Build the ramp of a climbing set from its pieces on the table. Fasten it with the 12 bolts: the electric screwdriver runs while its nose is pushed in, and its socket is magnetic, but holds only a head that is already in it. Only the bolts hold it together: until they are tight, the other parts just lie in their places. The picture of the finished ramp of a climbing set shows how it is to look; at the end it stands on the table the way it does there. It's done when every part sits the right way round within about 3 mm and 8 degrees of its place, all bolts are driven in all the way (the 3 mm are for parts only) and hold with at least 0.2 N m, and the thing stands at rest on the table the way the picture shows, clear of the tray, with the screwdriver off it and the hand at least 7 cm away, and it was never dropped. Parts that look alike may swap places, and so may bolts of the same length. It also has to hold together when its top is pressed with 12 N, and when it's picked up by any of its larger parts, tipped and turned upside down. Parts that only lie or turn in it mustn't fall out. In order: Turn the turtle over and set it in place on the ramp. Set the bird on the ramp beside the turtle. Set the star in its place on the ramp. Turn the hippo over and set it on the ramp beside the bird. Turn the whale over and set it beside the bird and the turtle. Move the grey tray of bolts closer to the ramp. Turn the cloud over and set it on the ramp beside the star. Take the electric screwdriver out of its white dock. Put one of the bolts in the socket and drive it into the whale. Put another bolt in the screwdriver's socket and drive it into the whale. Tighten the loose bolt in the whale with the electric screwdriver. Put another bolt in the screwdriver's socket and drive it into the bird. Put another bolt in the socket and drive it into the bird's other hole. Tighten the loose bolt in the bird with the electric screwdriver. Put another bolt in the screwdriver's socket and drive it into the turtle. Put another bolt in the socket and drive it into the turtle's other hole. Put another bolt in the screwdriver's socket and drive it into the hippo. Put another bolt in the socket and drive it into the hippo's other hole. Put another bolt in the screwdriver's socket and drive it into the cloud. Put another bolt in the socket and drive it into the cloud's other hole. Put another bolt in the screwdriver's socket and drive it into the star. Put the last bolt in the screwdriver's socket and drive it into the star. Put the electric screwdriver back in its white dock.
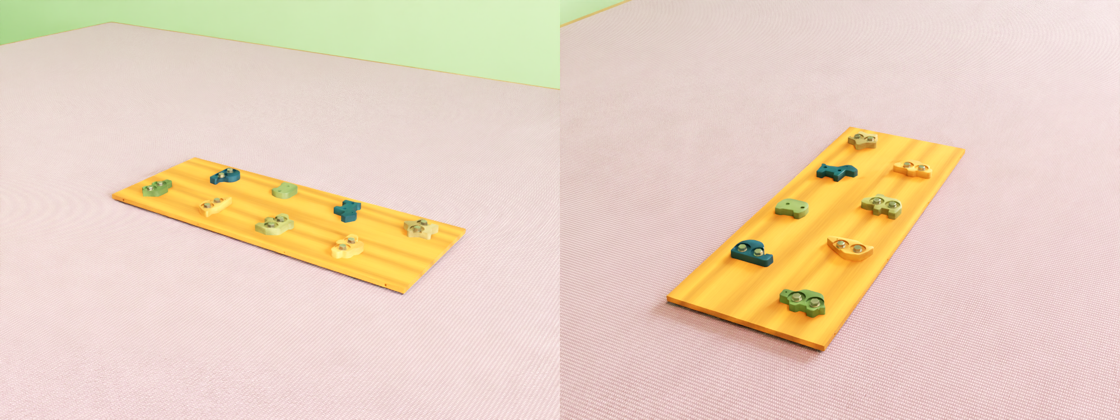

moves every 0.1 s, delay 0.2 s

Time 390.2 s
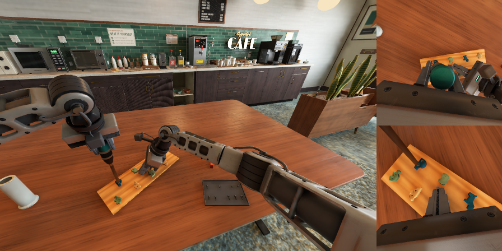C531 R451610343442581491482499598003e543567308 L434570332480592535586500550033e388535270 E490531

L499505501
L500506501
L500507501
L500507501
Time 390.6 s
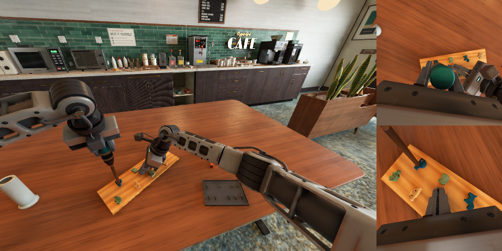C531 R451610343442581491482498598003e543567308 L433572332480592535586500550033e388536270 E490531

L499507501
L499507501
hold
L500506501
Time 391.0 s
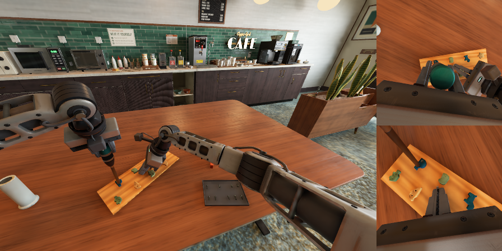C531 R451610343441581491482498598003e543567308 L433573332480591535586500550033e388536270 E490531

L500507501
hold
hold
L499507501
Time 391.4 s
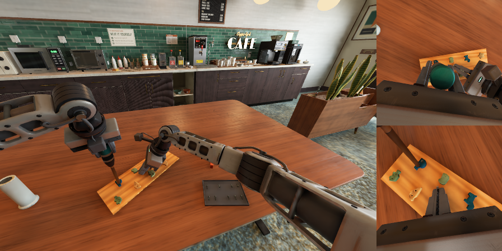C531 R451610343441581491482498598003e543567308 L433573332480591535586500551033e388537270 E490531

hold
L500507501
L500507501
L500508501
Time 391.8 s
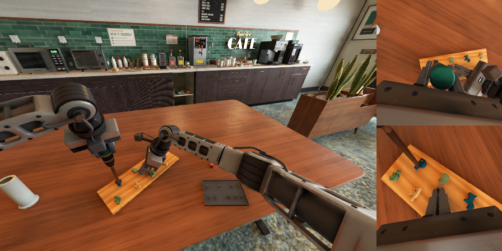C531 R451610343441581491482498598003e543567308 L433573332480591535586499551033e388537270 E490531

hold
hold
L499508501
hold
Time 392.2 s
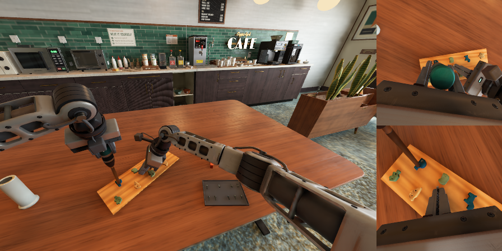C531 R451610343441581491482498598003e543567308 L433574332480591535586500551033e388537270 E490531

hold
hold
hold
hold
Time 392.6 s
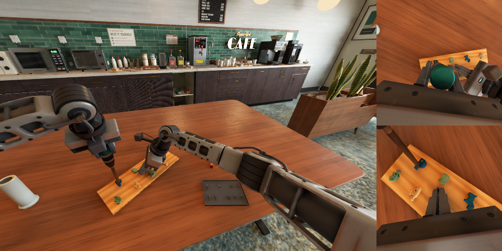C531 R451610343441581491482498598003e543567308 L433574332480591535586499551033e388537270 E490531

hold
hold
hold
Le501507501
